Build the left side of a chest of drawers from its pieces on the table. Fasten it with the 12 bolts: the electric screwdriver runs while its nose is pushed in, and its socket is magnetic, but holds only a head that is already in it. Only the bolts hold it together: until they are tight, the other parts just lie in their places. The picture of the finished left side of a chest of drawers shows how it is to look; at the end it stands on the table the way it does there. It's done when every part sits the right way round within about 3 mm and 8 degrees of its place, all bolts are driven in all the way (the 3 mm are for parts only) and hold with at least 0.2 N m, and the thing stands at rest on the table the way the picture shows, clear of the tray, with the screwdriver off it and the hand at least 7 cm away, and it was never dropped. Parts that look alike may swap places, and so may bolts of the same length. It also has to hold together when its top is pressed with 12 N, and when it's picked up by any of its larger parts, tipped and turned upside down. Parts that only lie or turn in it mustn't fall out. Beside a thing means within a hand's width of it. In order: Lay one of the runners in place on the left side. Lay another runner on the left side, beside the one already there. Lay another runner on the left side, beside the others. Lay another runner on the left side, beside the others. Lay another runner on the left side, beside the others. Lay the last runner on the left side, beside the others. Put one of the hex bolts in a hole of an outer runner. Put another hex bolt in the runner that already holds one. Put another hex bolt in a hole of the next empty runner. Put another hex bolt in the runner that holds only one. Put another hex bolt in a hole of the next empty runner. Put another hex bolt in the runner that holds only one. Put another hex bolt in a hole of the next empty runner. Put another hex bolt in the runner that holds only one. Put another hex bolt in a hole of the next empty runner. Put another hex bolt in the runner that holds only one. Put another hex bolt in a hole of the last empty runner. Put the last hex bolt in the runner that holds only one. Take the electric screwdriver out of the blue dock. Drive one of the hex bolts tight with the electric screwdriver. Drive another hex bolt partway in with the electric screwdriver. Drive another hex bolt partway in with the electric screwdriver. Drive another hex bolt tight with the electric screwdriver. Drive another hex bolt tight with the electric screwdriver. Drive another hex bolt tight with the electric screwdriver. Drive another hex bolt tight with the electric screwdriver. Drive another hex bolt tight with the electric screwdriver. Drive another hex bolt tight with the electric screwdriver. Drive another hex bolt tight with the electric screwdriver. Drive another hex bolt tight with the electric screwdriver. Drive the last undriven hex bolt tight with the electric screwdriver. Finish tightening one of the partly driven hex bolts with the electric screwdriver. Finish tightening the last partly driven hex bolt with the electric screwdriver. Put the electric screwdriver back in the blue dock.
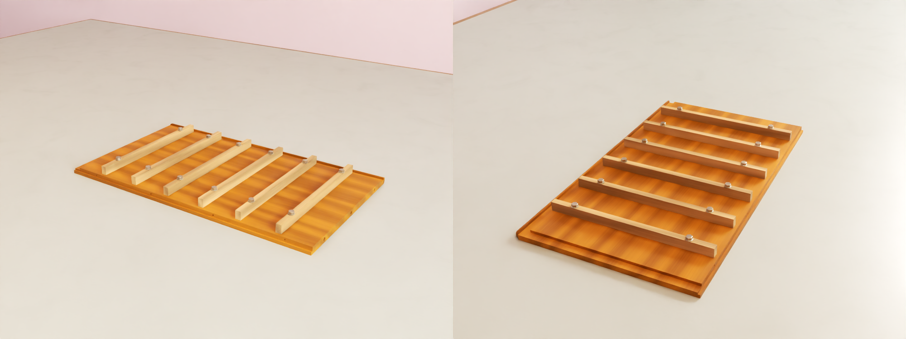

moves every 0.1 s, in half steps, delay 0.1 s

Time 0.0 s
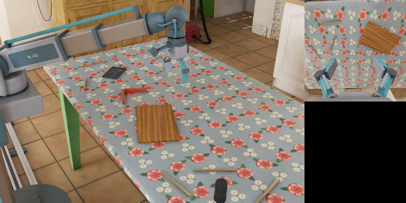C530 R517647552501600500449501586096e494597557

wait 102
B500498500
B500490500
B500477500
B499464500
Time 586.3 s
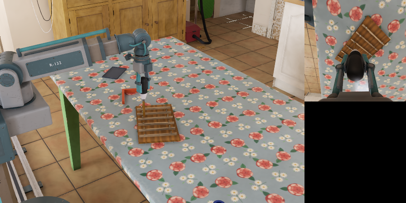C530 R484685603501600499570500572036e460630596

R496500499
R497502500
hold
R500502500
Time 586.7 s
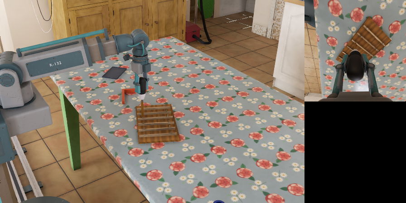C530 R482685603500600499570500572036e458631596

R500502500500522500500
R500502500500564500500
R500500500500600500500
R500500500500622500500
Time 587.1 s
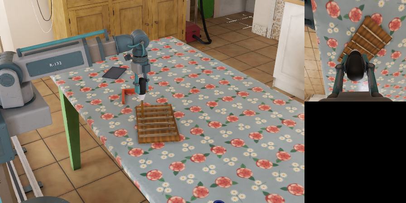C530 R482685603500600499578500563036e458631596

R500500500500630500500
R500502500500634500500
R500502500500610500500
R500502500500570500500
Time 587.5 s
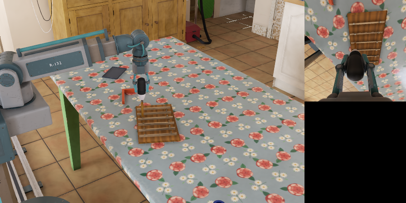C530 R482685603500600499600500496036e458631596

R500500500500510500500
R500498500500448500500
R500498500500402500500
R500498500500378500500
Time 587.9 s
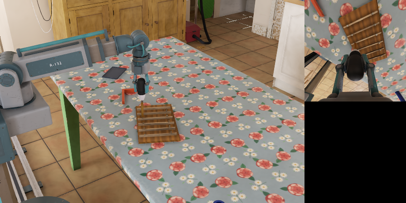C530 R482686603500600499598500478036e458631596

R500498500500370500500
R500498500500368500500
R500498500500390500500
R500498500500430500500
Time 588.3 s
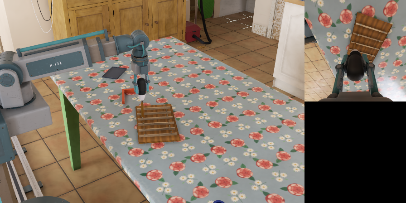C530 R482686603500600499588500547036e458631596

hold
hold
hold
hold
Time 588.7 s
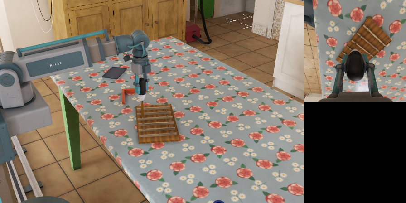C530 R482686603501600499570500571036e458631596

hold
hold
hold
hold
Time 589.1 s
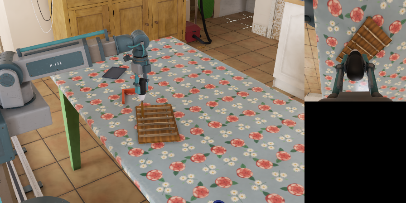C530 R482686603501600499570500572036e458631596

R500498503500498500500
hold
hold
R500500500
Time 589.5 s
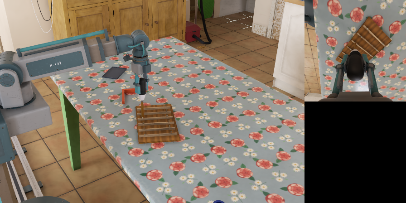C530 R482686603500600499569500572036e459631596

hold
R500502500
R500504500
R500508500
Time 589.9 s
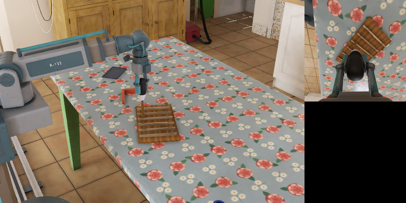C530 R483686603501600499569500572036e458632596

R500510500
hold
R500508500
hold
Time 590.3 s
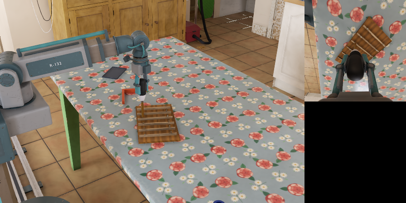C530 R483687603501600499569500572036e459632596

hold
hold
R500506500
hold
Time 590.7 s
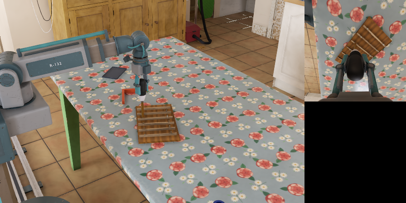C530 R483687603501600499569500572036e459632596

hold
hold
R500506500
hold
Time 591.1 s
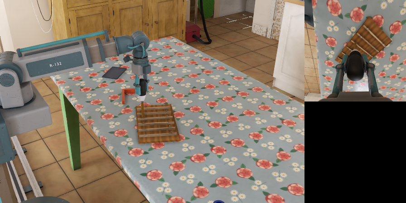C530 R483687603501600499569500572036e459632596

hold
R500506500
hold
hold
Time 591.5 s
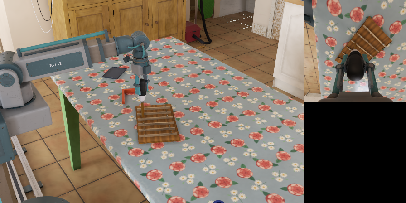C530 R483687603501600499569500572036e459632596

R500506500
hold
hold
R498506499
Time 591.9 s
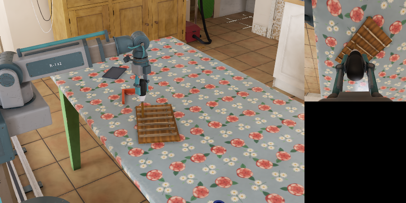C530 R483687603501600499569500572036e459633596

hold
hold
hold
hold
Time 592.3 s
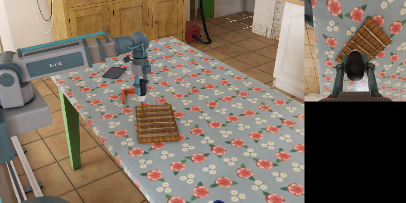C530 R482687603501600499569500572036e458633596

hold
hold
hold
hold
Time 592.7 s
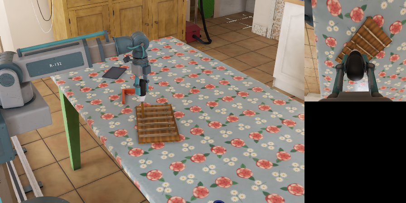C530 R482687603501600499569500572036e458633596

hold
hold
hold
hold
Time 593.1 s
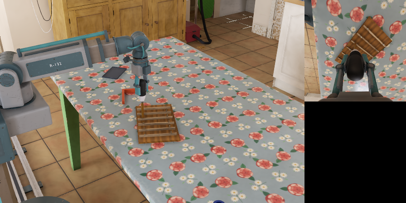C530 R482687603501600499569500572036e458633596

hold
hold
hold
hold
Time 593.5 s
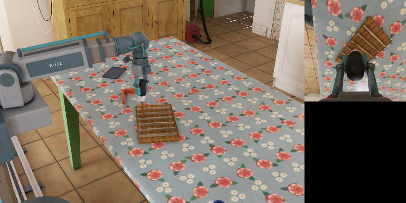C530 R482687603501600499569500572036e458633596

hold
R500504500
hold
hold
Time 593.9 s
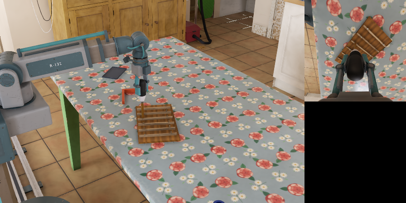C530 R482687603501600499569500572036e458633596

hold
hold
hold
hold
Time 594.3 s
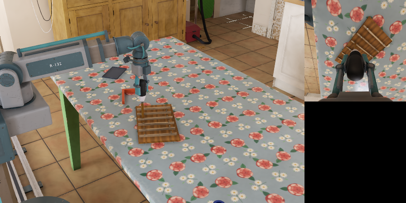C530 R483687603501600499569500572036e458633596

hold
hold
hold
hold
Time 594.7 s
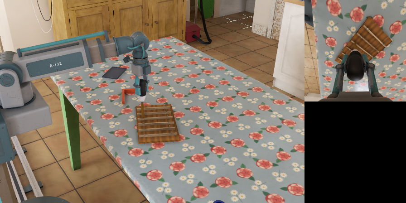C530 R483687603501600499569500572036e458633596

hold
hold
hold
hold
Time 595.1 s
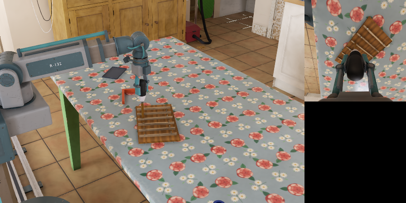C530 R483687603501600499569500572036e458633596

hold
R500506500
R500508500
R500510500
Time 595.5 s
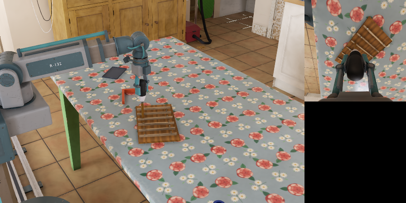C530 R483688603501600499569500572036e458633596

R500510500
R500510500
R500510500
R498512499
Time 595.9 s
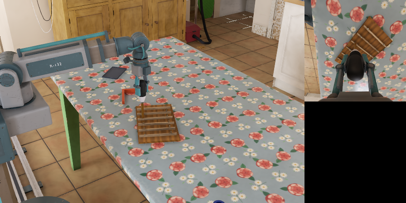C530 R483688603501600499569500572036e458633596

R498514499
hold
R500516500
R500518500
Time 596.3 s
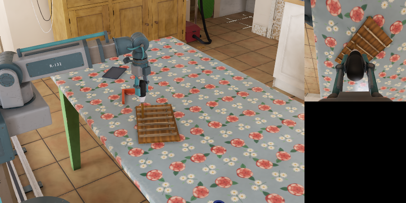C530 R482688603501600499569500572036e458634596

hold
R500520500
hold
R500522500
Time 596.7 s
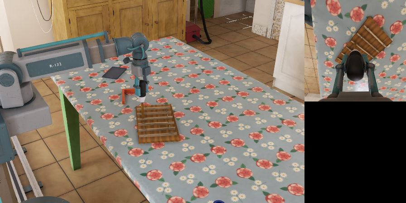C530 R482688603501600499569500572036e458634596

R500524500
hold
hold
hold
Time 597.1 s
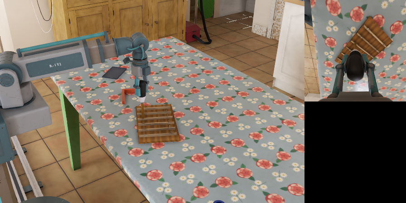C530 R482689603501600499569500572036e458634596

hold
hold
hold
hold
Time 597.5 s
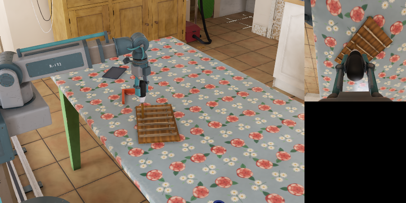C530 R482689603501600499569500573036e458634596

hold
hold
hold
hold
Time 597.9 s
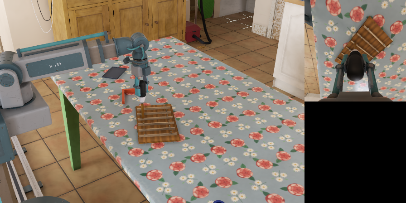C530 R482689603501600499569500572036e458634596

hold
hold
hold
hold
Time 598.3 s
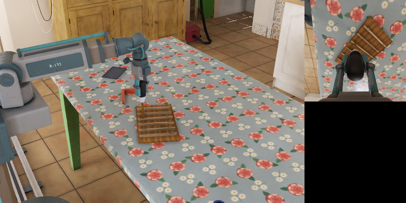C530 R482689603501600499569500572036e458634596

hold
hold
hold
hold
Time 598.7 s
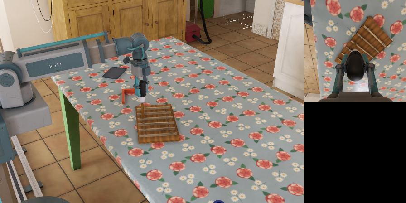C530 R482689603501600499569500572036e458634596

hold
hold
hold
hold
